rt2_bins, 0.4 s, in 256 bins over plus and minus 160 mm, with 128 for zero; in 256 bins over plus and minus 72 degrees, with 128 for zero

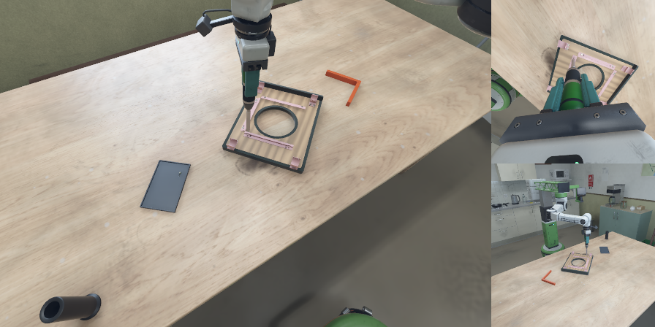R 855 -66 212, 1 2 -100, 93 -36 0, 31. Base. Head -31 59. Camera 500 160 559, 44 -27 -86, -52 -85 0

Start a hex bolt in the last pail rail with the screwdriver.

0 128 128 120 128 128 128 255 128 128 128 128 128
